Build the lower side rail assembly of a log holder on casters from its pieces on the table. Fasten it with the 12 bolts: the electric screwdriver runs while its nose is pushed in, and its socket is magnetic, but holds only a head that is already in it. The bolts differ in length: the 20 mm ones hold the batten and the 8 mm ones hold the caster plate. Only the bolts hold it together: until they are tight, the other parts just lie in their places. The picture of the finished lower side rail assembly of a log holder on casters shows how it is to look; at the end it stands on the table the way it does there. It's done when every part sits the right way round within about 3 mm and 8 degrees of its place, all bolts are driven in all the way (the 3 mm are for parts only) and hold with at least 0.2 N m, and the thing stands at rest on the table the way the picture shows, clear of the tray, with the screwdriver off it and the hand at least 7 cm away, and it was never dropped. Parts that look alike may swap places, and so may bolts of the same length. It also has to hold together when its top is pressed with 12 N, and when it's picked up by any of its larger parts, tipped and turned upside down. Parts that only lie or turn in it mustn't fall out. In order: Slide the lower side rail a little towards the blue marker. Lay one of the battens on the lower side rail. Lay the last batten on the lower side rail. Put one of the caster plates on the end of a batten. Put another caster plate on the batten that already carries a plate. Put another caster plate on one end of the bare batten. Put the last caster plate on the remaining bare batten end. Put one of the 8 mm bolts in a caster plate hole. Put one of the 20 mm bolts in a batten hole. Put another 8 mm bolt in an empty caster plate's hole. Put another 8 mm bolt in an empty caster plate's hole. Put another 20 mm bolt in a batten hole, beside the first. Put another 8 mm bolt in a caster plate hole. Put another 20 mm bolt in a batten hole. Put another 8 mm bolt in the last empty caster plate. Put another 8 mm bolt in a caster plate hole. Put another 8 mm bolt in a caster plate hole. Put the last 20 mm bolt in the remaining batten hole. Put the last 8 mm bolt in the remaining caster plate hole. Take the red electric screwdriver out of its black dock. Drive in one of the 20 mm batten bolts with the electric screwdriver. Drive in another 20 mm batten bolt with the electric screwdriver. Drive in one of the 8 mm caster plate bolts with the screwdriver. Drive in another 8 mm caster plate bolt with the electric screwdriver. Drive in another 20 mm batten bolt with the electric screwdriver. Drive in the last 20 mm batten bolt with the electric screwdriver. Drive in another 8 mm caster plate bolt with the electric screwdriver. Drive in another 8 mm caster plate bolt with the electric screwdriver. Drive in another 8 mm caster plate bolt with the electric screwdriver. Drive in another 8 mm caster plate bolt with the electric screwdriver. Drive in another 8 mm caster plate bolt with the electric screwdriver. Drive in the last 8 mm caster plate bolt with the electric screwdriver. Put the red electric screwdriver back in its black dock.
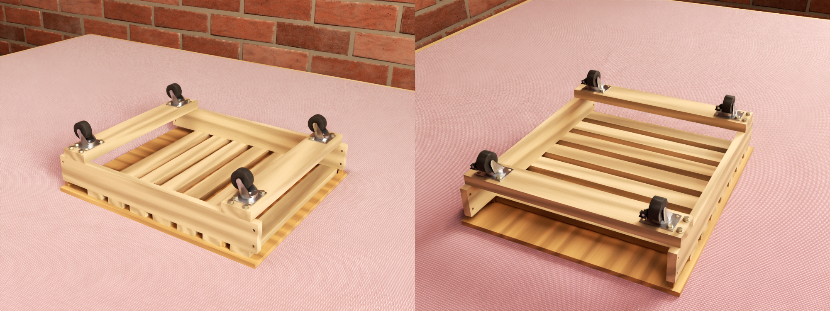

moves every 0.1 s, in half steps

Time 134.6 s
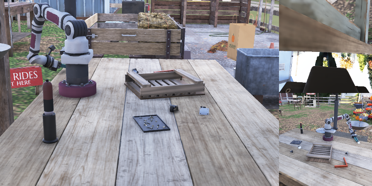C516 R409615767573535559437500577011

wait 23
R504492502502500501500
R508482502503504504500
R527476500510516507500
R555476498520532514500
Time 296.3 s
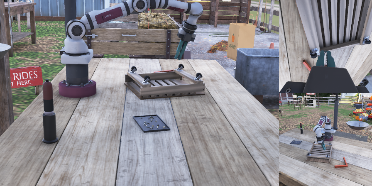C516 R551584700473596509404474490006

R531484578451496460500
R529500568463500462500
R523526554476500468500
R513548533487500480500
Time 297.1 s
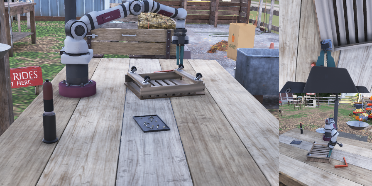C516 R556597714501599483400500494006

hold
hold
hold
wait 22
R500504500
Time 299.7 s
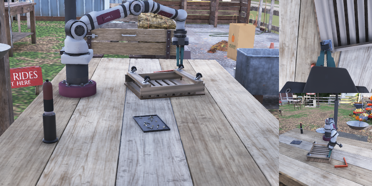C516 R556598714501599483400500494006

R500506500
R501508498502500501500
R499508497
hold
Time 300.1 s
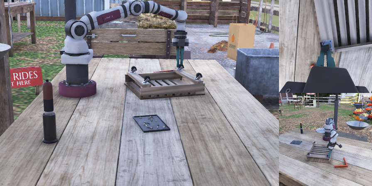C516 R556599714500599484400499494006

hold
hold
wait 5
R501500503
R501502503
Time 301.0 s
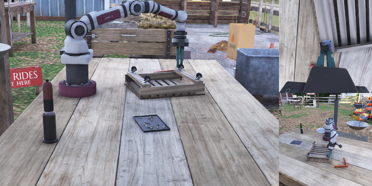C516 R556599714500599484400499494006

R502506501
R502506501
hold
hold
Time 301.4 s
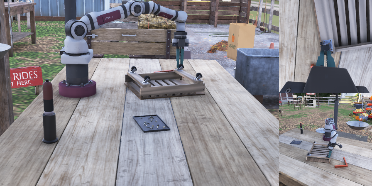C516 R556600714500599484400499494006

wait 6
R500502500
R501500498
R501498498
hold
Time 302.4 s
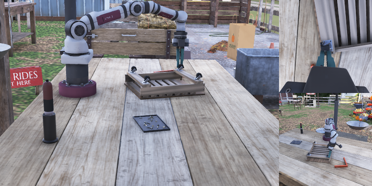C516 R556600714500599484400499494006

hold
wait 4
R498500499
hold
hold
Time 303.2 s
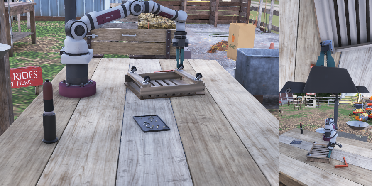C516 R556600714501599484400499494006

hold
R501502498
R501506498
R501506498
R500504500
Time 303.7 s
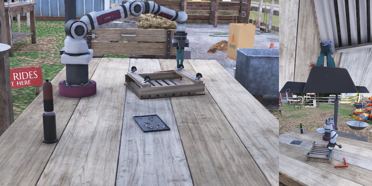C516 R556600713500599484400499493006

hold
hold
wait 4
R502502501
hold
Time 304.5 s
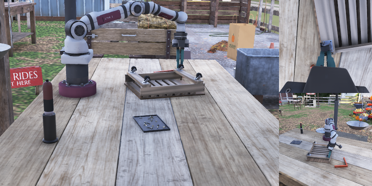C516 R556601713500599484400499494006

hold
hold
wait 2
R500500500501500498514
R500500500501500498503
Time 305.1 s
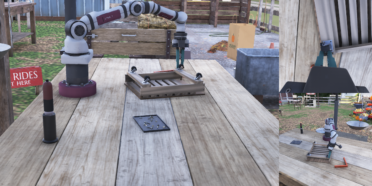C516 R556601713501599484400500494018

hold
hold
hold
hold
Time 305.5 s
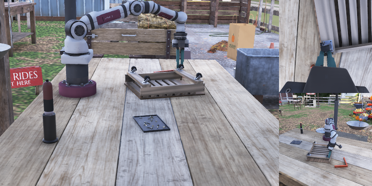C516 R556601713501599484400500494009

hold
hold
hold
hold
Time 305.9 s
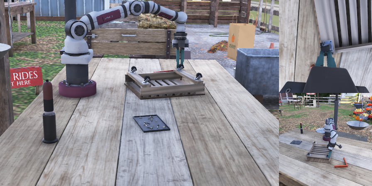C516 R556601713501599484400500494009

hold
hold
hold
hold
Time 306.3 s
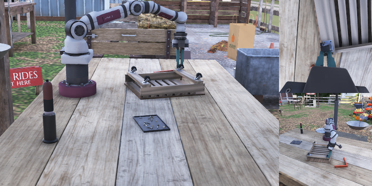C516 R556601713501599484400500494009

hold
hold
hold
hold
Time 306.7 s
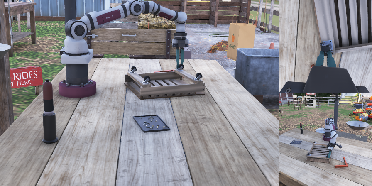C516 R556601713501599484400500494009

hold
hold
hold
hold
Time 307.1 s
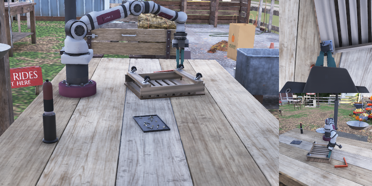C516 R556601713501599484400500494009

hold
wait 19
R500496500
R500486500
R500472500501500503500
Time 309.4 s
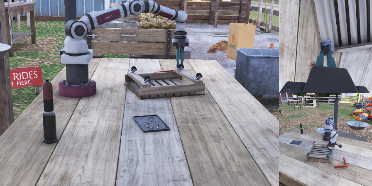C516 R556599714501599484400500493009

R496456498503500504500
R492450489506500510500
R480460472518502522500
R471476459532504534505
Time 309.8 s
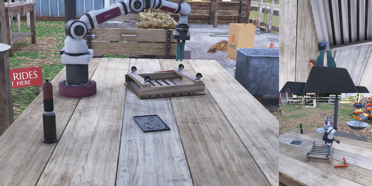C516 R554590710490599494401490494009

R465496449546506538500
R464508447556512536500
R470512452562518528500
R482510455564524520505
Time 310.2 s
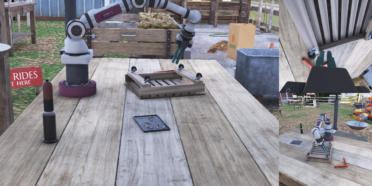C516 R548591700470588536405470494010

R493508454561530512505
R506508452558536504497
R519508447555542496500
R530508439550546489500
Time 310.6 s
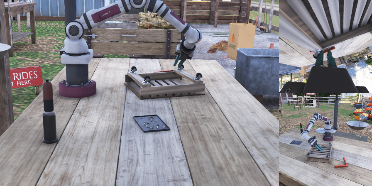C516 R550592689485563576405469507011

R536506426543552485500
R541504413536554482500
R539504403529554481500
R535506397522554482500
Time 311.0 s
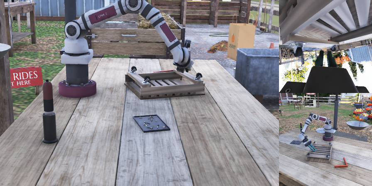C516 R559593669525541588410476537011

R529508396517554484500
R523510393512552486500
R516508390506550487500
R513506388504548488500
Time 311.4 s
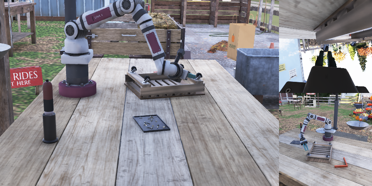C516 R564594649557530576425480563011

R506506389502548492500
R497506392501548494500
R486504393498546495500
R475504392496546498500
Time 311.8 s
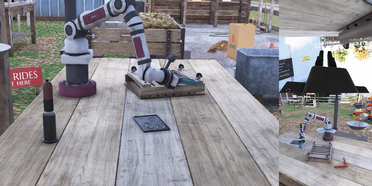C516 R563596624581526552451483585011

R468506393496544500500
R463510395495544502500
R458512399494542504500
R451514405495542506500
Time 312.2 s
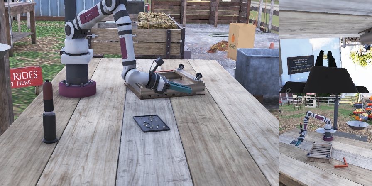C516 R554598598594529519485486598011

R442512409495542506500
R435508415494540508500
R427508422495540511500
R422512428496538512500
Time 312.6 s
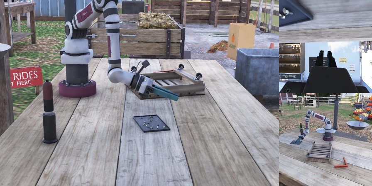C516 R538601580593535489515490598011

R418514431496538513500
R415512433495538515500
R409512440497536516500
R408512448498534517500
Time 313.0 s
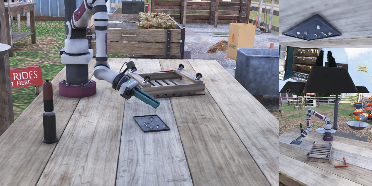C516 R519604566583544464542496591011

R416518459499532515500
R431526468500526513500
R462530481500514509500
R490526493500506504500
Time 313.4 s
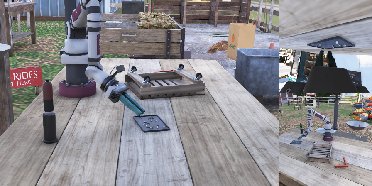C516 R506610560572550452555500584011

R503514499
hold
hold
hold
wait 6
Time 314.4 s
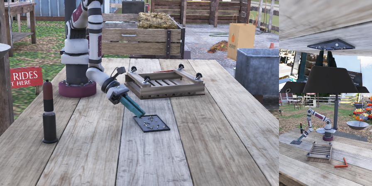C516 R507610560572550452556500583011

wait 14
R504506497
R508512493
R512514490500498500500
R512514490
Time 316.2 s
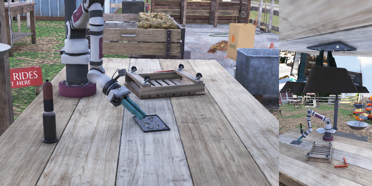C516 R508613558572550452555500584011

R511512492
R510510494
hold
R501502498
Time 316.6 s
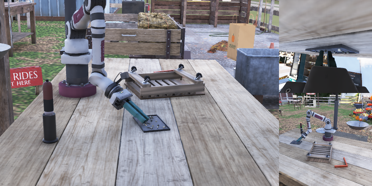C516 R510615557572550453555500584011

hold
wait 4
R500500500500500500496
hold
hold
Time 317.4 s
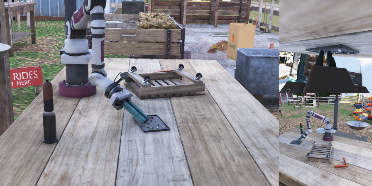C516 R510615557572550453555500584007

R500500500500500500504
R500500500500500500504
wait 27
R502498501
R502488501
R504476502
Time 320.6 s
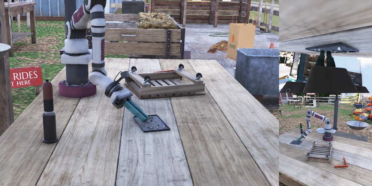C516 R510613557572550453555500584006

R519462507499494497500
R538458519500486496500
R560466536502476492500
R580478550501466489500
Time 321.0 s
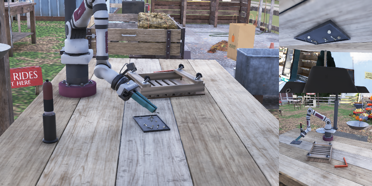C516 R518606561578548460547498588006

R587486563501462489500
R585490575503460490500
R581488584503460490500
R575484588503458490500
